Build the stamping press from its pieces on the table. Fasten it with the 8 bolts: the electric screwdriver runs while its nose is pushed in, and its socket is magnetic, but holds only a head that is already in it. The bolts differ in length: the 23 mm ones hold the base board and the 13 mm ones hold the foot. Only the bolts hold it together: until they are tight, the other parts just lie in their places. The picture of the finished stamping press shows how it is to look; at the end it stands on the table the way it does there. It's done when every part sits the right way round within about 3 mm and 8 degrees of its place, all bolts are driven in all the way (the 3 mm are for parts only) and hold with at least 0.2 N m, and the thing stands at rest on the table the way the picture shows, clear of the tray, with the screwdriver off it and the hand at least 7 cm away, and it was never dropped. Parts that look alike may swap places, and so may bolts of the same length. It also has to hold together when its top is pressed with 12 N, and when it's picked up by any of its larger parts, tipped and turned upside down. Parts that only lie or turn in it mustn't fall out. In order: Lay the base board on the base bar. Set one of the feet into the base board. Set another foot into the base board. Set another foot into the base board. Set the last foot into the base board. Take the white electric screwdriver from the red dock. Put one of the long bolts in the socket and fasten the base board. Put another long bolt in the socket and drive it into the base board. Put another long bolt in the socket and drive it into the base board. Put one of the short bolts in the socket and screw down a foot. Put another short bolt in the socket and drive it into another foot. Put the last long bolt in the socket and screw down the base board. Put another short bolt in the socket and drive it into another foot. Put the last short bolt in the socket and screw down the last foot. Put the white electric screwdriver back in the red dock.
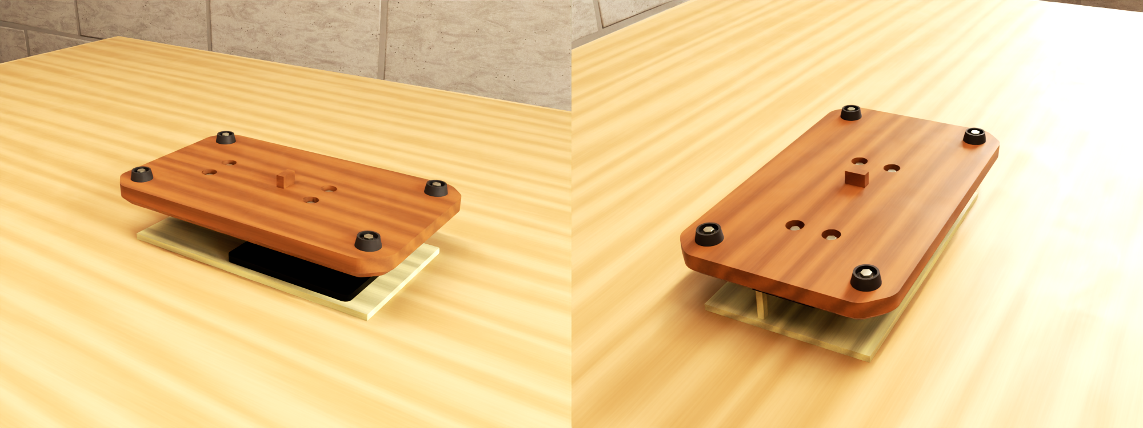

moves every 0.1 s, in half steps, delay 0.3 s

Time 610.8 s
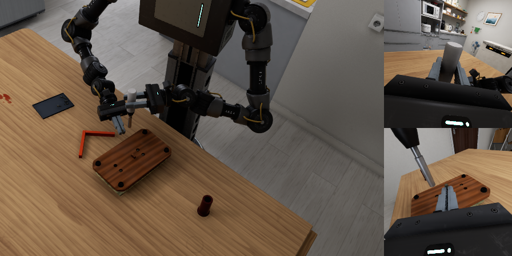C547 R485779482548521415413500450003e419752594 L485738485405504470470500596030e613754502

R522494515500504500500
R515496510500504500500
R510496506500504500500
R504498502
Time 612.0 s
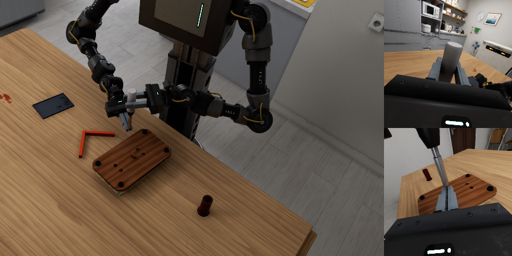C547 R491777486546521414412500453003e423755597 L485738485405503470470500595030e613754502

R501498502500484500500
R498502501502484499500
R498500501500488500500
R498500501500500500500
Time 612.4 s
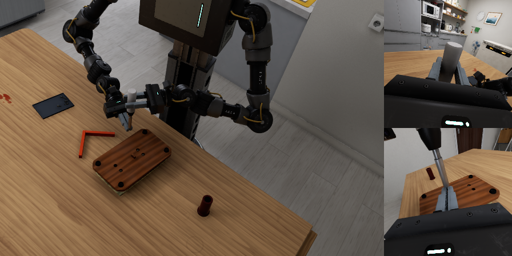C547 R491776486552521417416500446003e420753595 L485738485405504470470500595030e613754502

R500500500500508500500
R500500500500512500500
R500498500500510500500
R500500500500512500500
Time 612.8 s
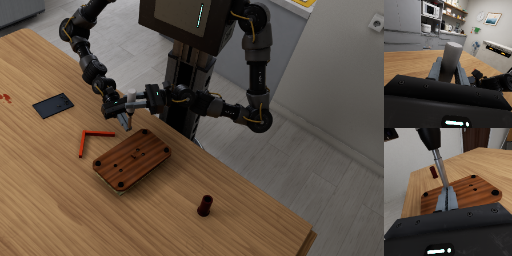C547 R491776486556521420418500442003e417751593 L485738485405504470470500596030e613754503

R499500498500512500500
hold
R500498500500504500500
hold
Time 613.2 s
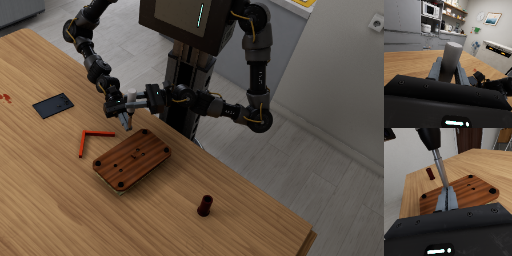C547 R491776486550521416414500449003e420753596 L485738485405504470470500596030e613754502

R500500500
hold
hold
hold
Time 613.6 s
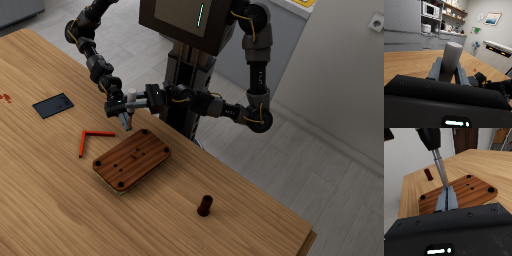C547 R491776486548521415413500451003e422754597 L485738485405504470470500596030e613754502

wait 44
R500500500500500500515
R500500500500500500513
hold
hold
R498502508
R492508518
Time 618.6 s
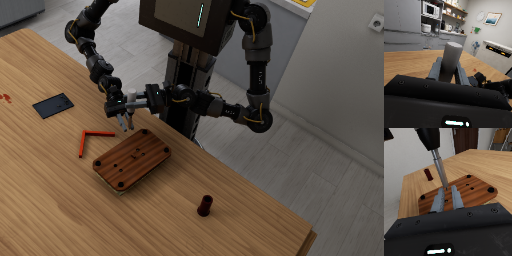C547 R491776486548521415413500451018e422754597 L485738485405504470470500596030e613754503

R478516534502498503500e475486524
R462524545504496511500
R446528547507492519500 L503502505
R443532545508488526500 L507506512
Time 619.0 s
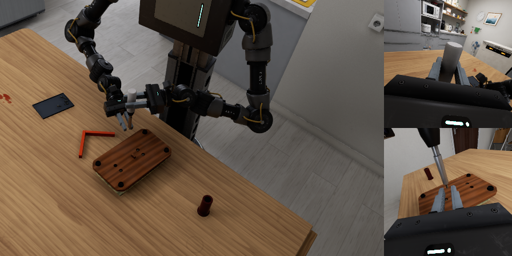C547 R490777488548521415413500451016e421754598 L485738485405504470470500596030e613754502

R449526536508488526500 L518516524
R457522530508490521500 L533526537
R472512519506492515500 L545538550
L550544559
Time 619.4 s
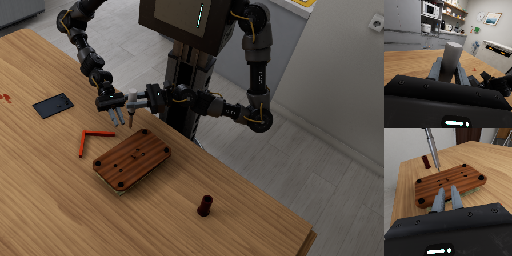C547 R480783497549531419417491446016e412748604 L486739486405504470470500596030e614754503

R498502504 L547550558
L540548549
R500500500 L529544534502498499500
L515536519
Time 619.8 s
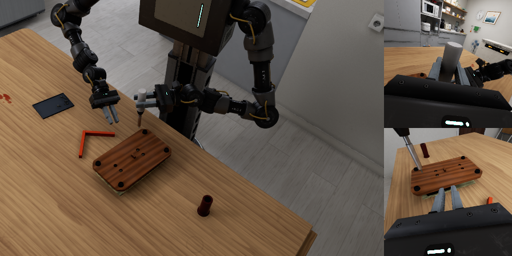C547 R475785500550539422420486442016e406742605 L495747496405504470470500595030e622757513

L506530506
L501522502
L500514500
hold
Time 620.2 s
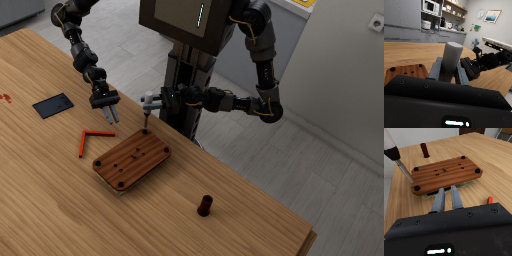C547 R475785500550539422420486442016e406742605 L500755502405504470469500595030e629757523

hold
hold
hold
hold
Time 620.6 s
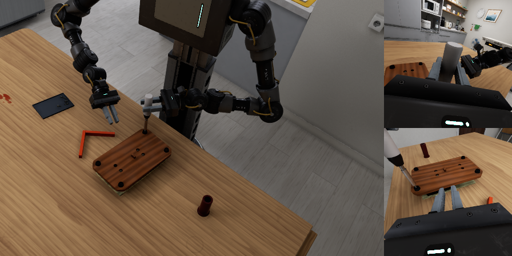C547 R475785500550539422420486442016e406742605 L500758502405505470470500595030e629757524

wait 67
L500502500
L500506500
L500506500
L500504500
L500504500
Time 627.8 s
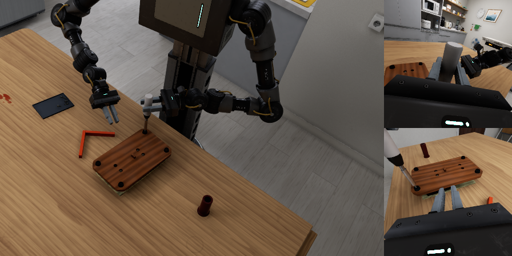C547 R475785500550539422420486442016e406742605 L500758502405505470470500595030e629757524

hold
hold
hold
hold
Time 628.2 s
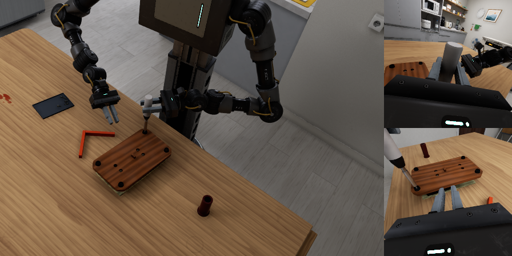C547 R475785500550539422420486442016e406742605 L500759502405505470470500595030e629757524

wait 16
L500502500
L500506500
L500508500
L500506500
L500504500
hold
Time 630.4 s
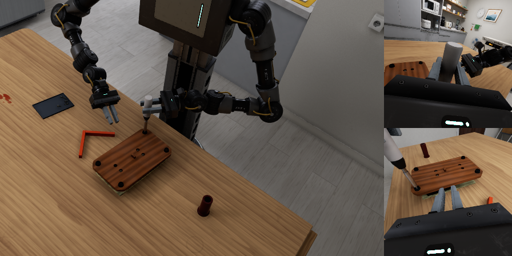C547 R475785500550539422420486442016e406742605 L500760502405505470470500595030e629758524

L499502503
hold
hold
L500500500
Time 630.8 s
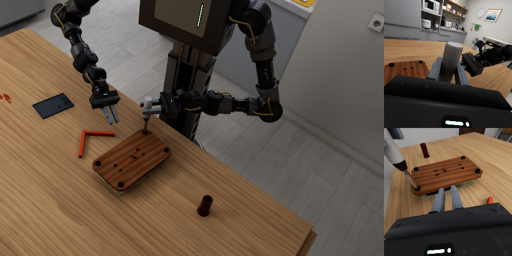C547 R475785500550539422420486442016e406742605 L500761502405504470470500595030e629758524

hold
hold
hold
hold
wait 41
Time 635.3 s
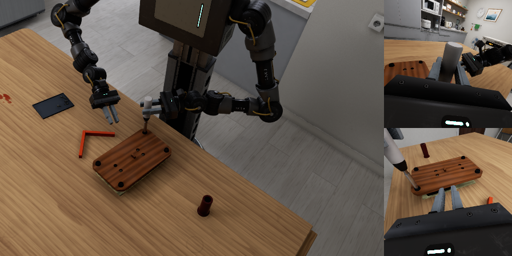C547 R475785500550539422420486442016e406742605 L500761502405504470470500595030e629758524

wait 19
R498500501
R490504506501496506500 L501504502
R477510513504492514503 L501508502
R458518527508486526500 L501510502
R439526538513480534500 L500512500
R420530546517472541495 L500512500e500496493
R409532550521466544494
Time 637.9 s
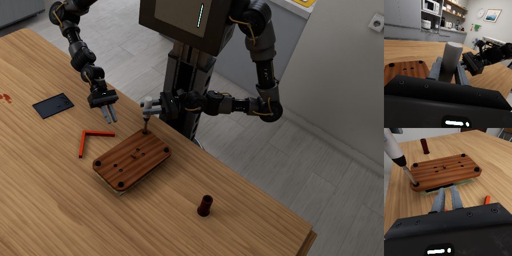C547 R472787502550543425423482439019e404741605 L500762502405504470469500595030e629758525

R401532553522462543500
R399532556525462539500 L502510499
R400530558525460534500
R401528560527458531500e470444471
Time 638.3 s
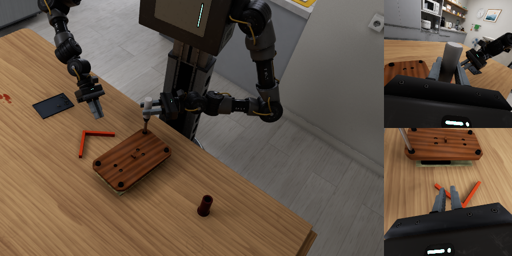C547 R456792511548564440444471423013e395728605 L500762502405504470470500595030e629757524

R400528558528456528500 L502510499
R396528556527456523500
R403530556529456518500 L502512499
R408530556527456514500
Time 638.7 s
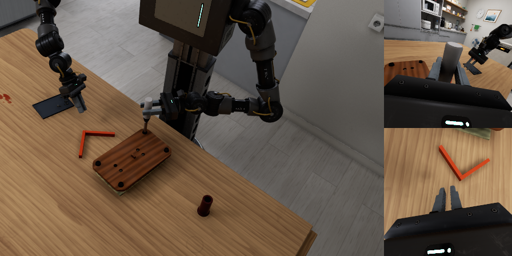C547 R437798523544583465474475407013e387717601 L500762502405503470469500595030e629757524

R423528547525462511500
R440526540520470507500 L500512500
R462524527515480505500
R480522516509486504500
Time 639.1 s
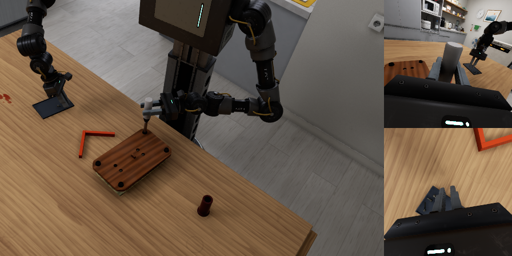C547 R417804534540591493505490401013e385711593 L500762502405503470470500595030e629757524

R494514506 L501512502
hold
R500502500 L500512500
hold
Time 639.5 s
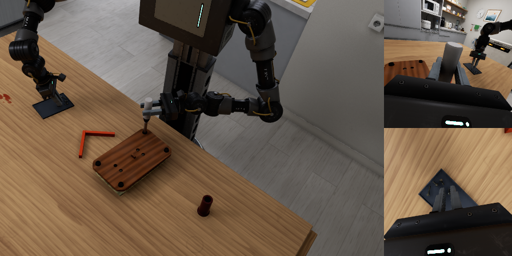C547 R410808539537593506518499402013e386711587 L500763502405503470470500595030e629757524

L500512500
L500514500
hold
hold
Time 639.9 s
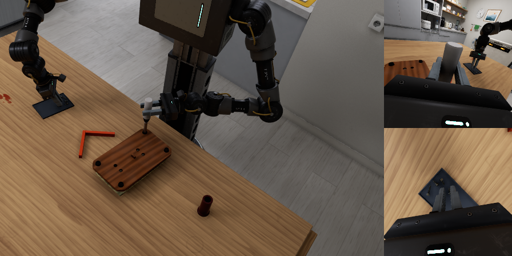C547 R410809539537593507518500402013e386711586 L500763502405503470469500595030e629757524

hold
L500514500
hold
hold
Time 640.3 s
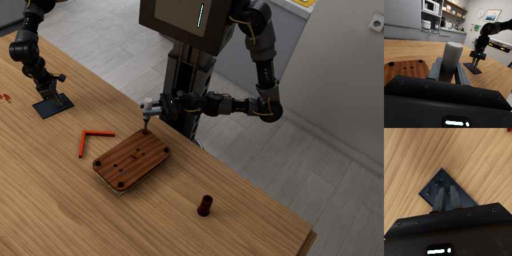C547 R410809539537593507518500402013e386711586 L500763502405503470469500595030e629757524

hold
hold
hold
hold
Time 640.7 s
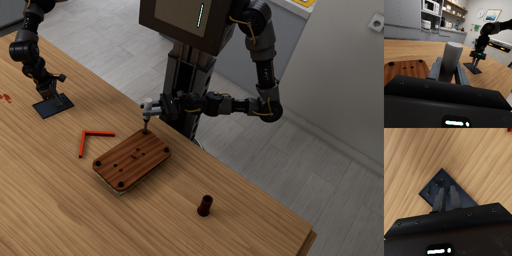C547 R410809539537593507518500402013e386711586 L500763502405503470470500595030e629757524

hold
L502512499502502499500
hold
hold
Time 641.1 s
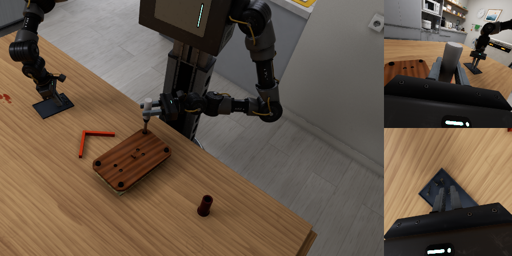C547 R410809539537593507518500402013e386711586 L500763502405504469469500595030e629758524

L500512500
hold
hold
hold
hold
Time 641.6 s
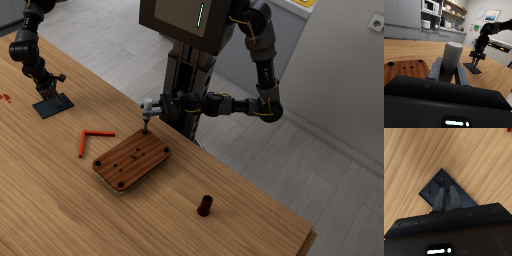C547 R410809539537593507518500402013e386711586 L500763502405503470470500595030e629757524

hold
hold
hold
hold
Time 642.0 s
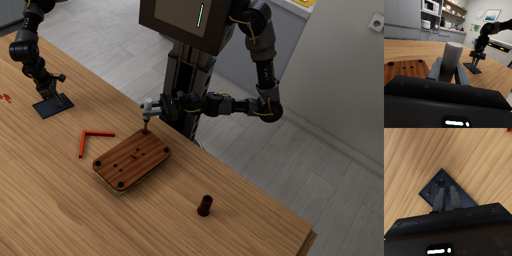C547 R410809539537593507518500402013e386711586 L500763502405503470470500595030e629757524

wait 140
R502502499
R503506498
R505510497
R505514497
R506514499
R504514500
R504510500500500500487
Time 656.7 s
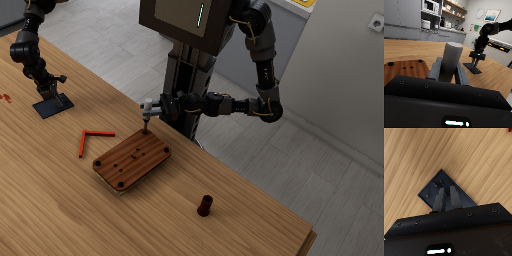C547 R411810539537593507518500402013e387712585 L500763502405503470470500595030e629757524

hold
hold
hold
hold
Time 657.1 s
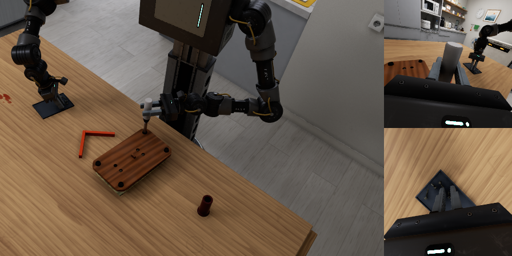C547 R412812539537593507518500402013e388714585 L500763502405503470470500595030e629757524

hold
R500498500 L500508500
R499488498 L502496499
R502476496497498499500 L502478499
R513466490493492500500 L502454499
R530460480483480498500 L498430497
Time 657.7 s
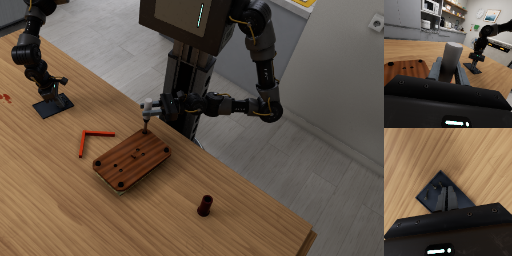C547 R412812539537593507518500402003e388714585 L500763502405503470470500595030e629757524

R553462464468466500500 L487424485
R569466451456456500500 L470430469
R576472444451450503500 L454440448
R578474439447448505500 L445450442
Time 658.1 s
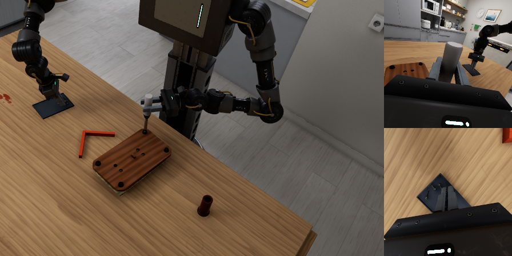C547 R415806537537593504524495403003e386711587 L500756502405505470470500595030e629757522

R581476440446448506500e503506501 L452462445
R580476442447450508500 L463470459500502500500
R580478442446452510500 L476478470
R577480442444454511500 L484482477
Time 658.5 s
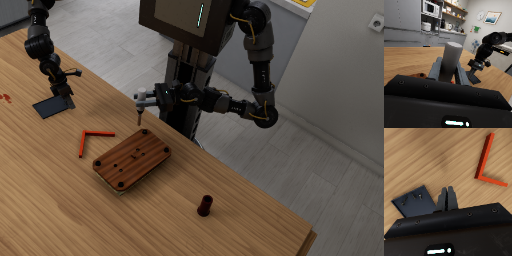C547 R429800527536592486554467422003e386711589 L492744493405504470470500595030e620757512

R575480438442454515500 L491488484
R575478438441456518500 L494492490
R575476438441458518500 L497496495
R576476440439462519500
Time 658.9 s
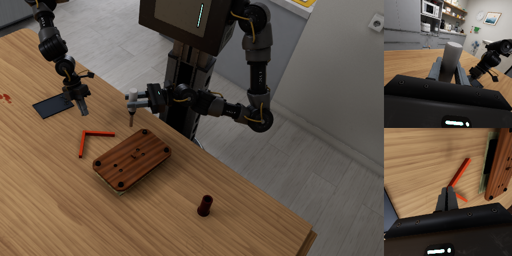C547 R445796515538586466577450461003e387714588 L486739486404504471471500596030e614754504

R575474438439464522500
R576474435437468523500
R576472431435470524500
R575474434436476525500e548556479
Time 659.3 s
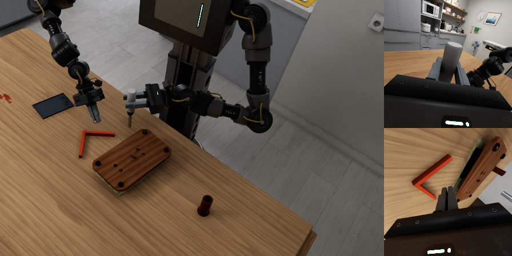C547 R460791502542573446589454506003e392722587 L485738485404504471471500596030e613754502

R566474443443482521500
R556474456454488517500
R543478470466492513500
R529480483477496509500
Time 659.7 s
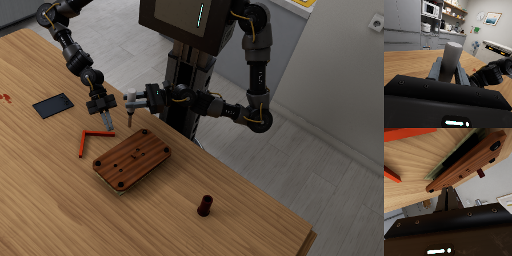C547 R475785489545553428589479540003e400733583 L485738485404504471471500596030e613754502

R518484494
R512488500
R505494501
R503498501
